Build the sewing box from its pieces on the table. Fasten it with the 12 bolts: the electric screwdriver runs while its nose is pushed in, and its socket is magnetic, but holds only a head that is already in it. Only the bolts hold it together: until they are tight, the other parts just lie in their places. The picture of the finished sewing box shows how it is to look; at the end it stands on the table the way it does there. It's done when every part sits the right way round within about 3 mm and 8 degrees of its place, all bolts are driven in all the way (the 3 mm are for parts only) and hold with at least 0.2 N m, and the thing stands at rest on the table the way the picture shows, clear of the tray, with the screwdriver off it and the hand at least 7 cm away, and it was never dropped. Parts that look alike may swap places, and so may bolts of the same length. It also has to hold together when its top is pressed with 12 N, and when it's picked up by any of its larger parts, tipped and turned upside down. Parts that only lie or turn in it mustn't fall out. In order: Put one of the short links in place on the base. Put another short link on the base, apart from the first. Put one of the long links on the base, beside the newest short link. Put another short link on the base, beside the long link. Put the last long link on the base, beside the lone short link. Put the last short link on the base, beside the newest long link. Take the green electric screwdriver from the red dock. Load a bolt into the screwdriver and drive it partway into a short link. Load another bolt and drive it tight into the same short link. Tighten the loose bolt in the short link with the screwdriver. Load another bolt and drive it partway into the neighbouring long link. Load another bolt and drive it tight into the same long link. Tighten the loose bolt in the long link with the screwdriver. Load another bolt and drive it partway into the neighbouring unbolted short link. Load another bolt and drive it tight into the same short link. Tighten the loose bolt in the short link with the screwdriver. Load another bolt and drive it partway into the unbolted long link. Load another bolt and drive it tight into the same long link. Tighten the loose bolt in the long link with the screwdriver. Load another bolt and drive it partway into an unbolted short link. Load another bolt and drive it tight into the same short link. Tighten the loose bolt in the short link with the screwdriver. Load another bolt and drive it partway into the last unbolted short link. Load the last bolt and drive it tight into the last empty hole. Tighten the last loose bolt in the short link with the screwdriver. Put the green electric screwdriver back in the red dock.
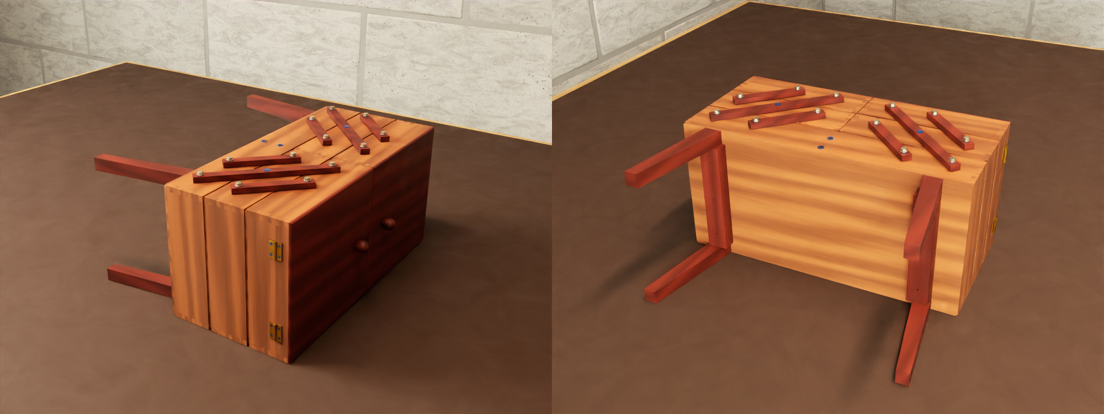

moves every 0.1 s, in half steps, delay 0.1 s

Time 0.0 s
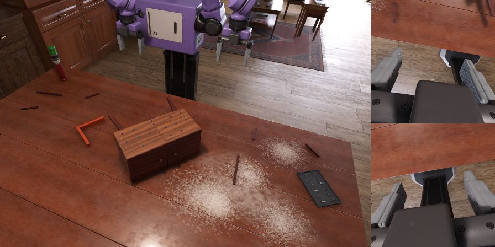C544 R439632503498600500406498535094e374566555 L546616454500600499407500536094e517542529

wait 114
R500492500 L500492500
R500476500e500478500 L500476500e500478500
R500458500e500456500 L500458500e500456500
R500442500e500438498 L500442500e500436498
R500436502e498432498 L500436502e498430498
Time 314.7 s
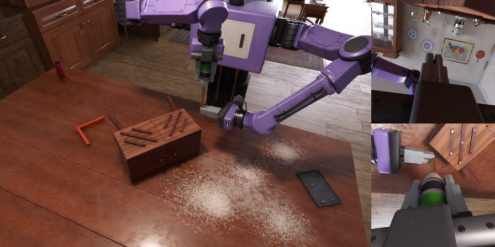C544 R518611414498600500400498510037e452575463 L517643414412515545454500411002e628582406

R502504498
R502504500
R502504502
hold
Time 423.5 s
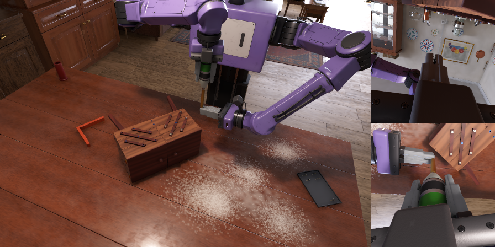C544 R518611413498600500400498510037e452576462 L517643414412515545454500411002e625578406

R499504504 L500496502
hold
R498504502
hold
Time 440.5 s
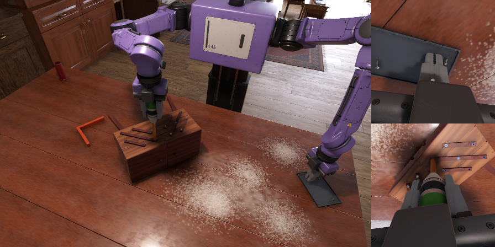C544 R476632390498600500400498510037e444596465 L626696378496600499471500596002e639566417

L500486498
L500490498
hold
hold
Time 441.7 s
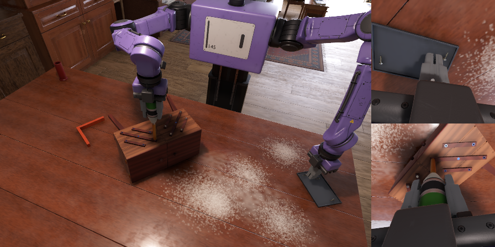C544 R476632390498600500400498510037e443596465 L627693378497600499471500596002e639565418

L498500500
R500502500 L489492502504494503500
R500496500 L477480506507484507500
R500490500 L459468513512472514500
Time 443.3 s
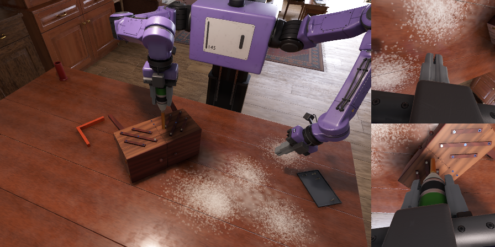C544 R486620396498600500400498510037e444587466 L585669391449583524420444521002e643561423

R563470535e509476495 L403450534560448517500
R565470536 L402452536562452515500e497518483
R563470535 L400452537567454514500
R563472535 L400452539569458512500
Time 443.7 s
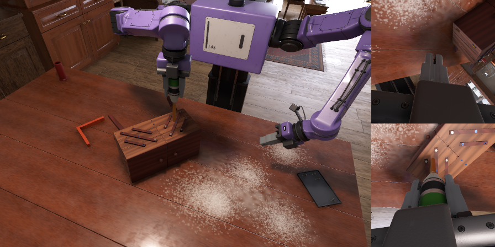C544 R496616401498600500401498510037e446583465 L569661396434568533425438479002e642563420

R561472535 L400452539569460510500
R557474532 L398450539571462510500
R555474532 L396452539574466509500
R552478527e517480493 L393452540576468507500
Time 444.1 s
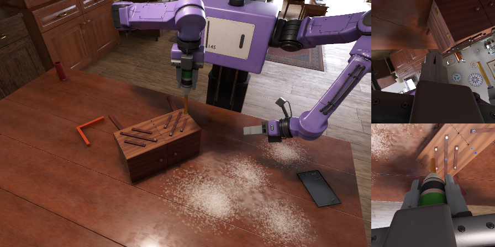C544 R505612407498600500401498510037e448578464 L553653401423550539437449442002e639566417

R546482524 L393454540576472507500
R541484521 L393458540574478505500
R537486521 L393464540570482506500
R531488518 L402472538560486504500
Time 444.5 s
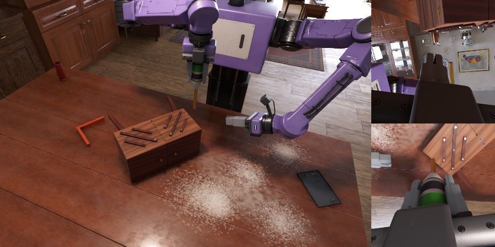C544 R513609411498600500401498510037e451575463 L536646407415530544449476418002e633571411

R526492515 L413480535548490502500
R520494512 L432488529532494502500
R517496509 L449496524520496501500
R511498508 L469500517
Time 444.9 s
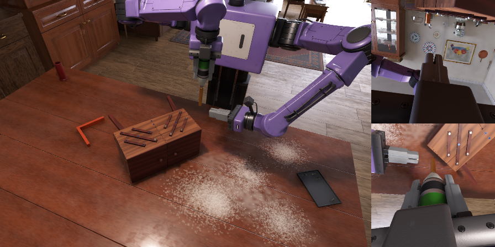C544 R517608413498600500400498510037e452574463 L522643411413516546453497412002e627576408

R507498505 L484502509
hold
hold
hold
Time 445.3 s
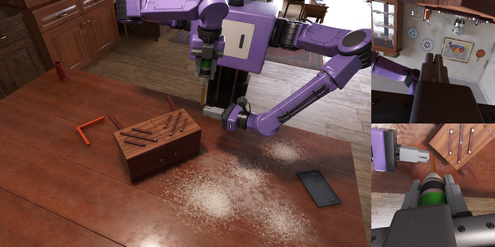C544 R518608414498600500400498510037e453573463 L519643413412515545454500411002e626577407

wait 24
L497500504
L493500505
L488500508
L486498508
L486498508
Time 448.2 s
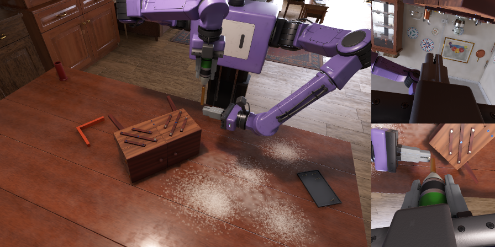C544 R518608414498600500400498510037e453573463 L518643413412515545454500411002e625578407

L491500507
L493500505
hold
hold
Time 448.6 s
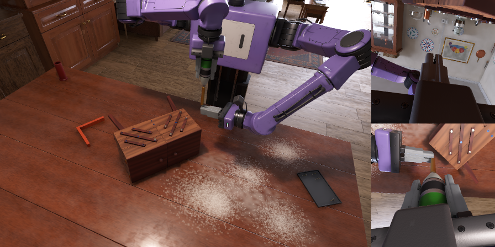C544 R518608414498600500400498510037e453573463 L517643414412515545454500411002e624578406

L500498500
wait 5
R500500500
R500504500
R500506500
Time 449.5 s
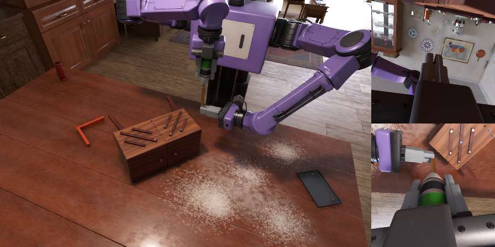C544 R518608414498600500400498510037e453574463 L517643414412515545454500411002e624578406

R500508502e496514497
R500508502
R500510502
R500510500
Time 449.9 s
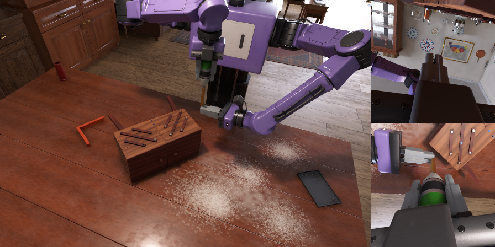C544 R518610414498600500400498510037e452575462 L517643414412515545454500411002e624578406

R498510500
R498510500
hold
R500506500
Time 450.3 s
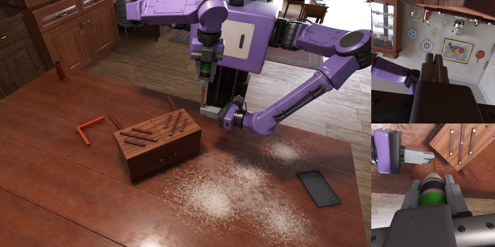C544 R518611414498600500400498510037e452576462 L517643414412516545454500411002e624578406

R502504500498500502500
hold
R504504503
R502504502
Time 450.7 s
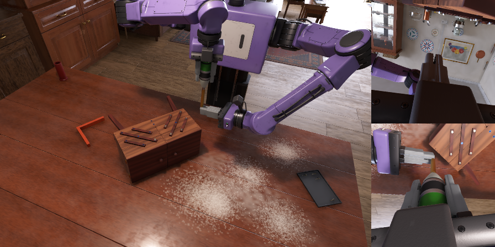C544 R518611414498600500400498510037e452576462 L517643414412515545454500411002e624578406

R500504502
R498504502
R496504499
hold
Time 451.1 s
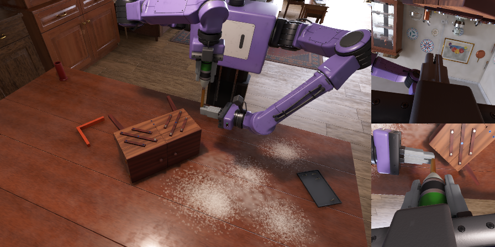C544 R518611414498600499400498510037e452576462 L517643414412515545454500411002e624578406

R500506500
hold
R502502500
R500498500
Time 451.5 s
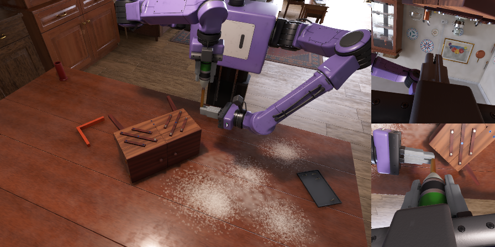C544 R518611414498600499400498509037e452576462 L517643414412515545454500411002e624578406

R500496500
hold
hold
R500500500
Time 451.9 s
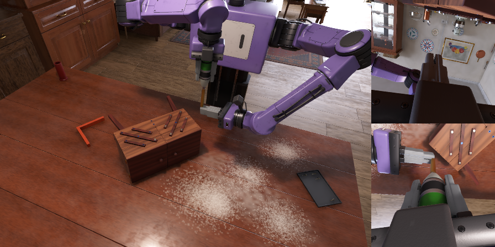C544 R518610414498600499400498510037e452575462 L517643414412515545454499411001e624578406

hold
hold
hold
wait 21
L500500502500500500515
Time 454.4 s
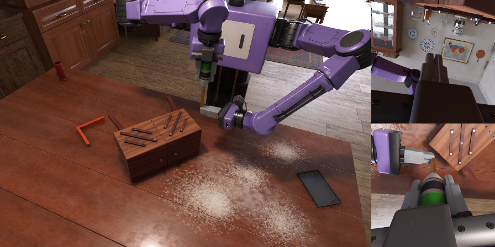C544 R518610414498600499400498510037e452575462 L517643414412515545454500411001e624578406

L500500502500500500513
hold
R500494500 L509498497
R500488502 L520496491
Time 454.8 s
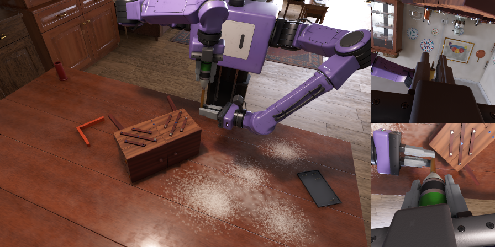C544 R518611414498600499400498510037e452576462 L516643414412515545454500411014e624578406

R492486499 L533498487492500501500
R482488497 L541502485482502499500
R468492494 L554510483468506498500
R461496493e480510511 L565520479454510498500
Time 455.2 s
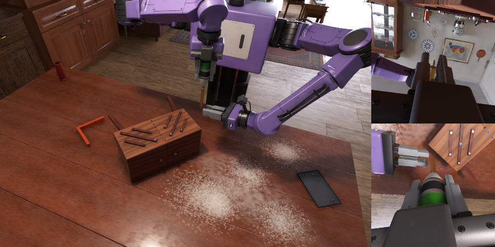C544 R516609413498600499400498510037e451575463 L522643412412517545454495411014e628575408

R451498491 L580530473441514498500
R445502488 L592538471432518496500
R437504487 L601542467428522495500e535458533
R431506486 L607546466426526495500
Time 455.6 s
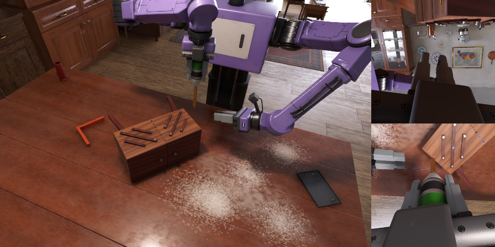C544 R509610411498600499400498510037e447577466 L534647409416533543447469421014e634570413

R423508487 L607546460426530493500
R417510486e467524525 L603546455426532493500
R416512483 L602548451428536492500
R416512483502500500500 L602550449431540490496
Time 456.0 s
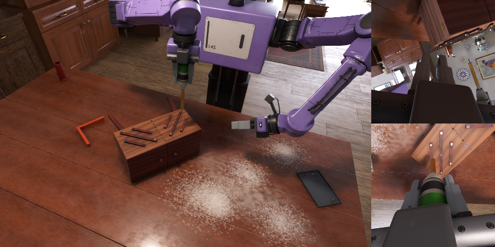C544 R497611409498600499400498510037e442581470 L551655403424552538436444448014e639565418

R418512482 L606550452433544488500
R418514484e476524520 L610550454433546486500
R418514484 L612552461435548487500
R417514486 L616552465438550485500
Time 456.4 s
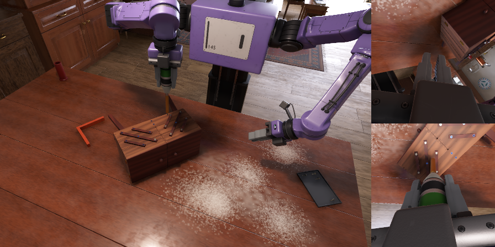C544 R484614406498600500400498510037e438584473 L568663397435570532424436487010e642563420

R417516486 L617552472442554484500
R418516484 L618552476444556482500
R418516484e485526514 L618552478447558480500
R418516484 L616552478449560479500
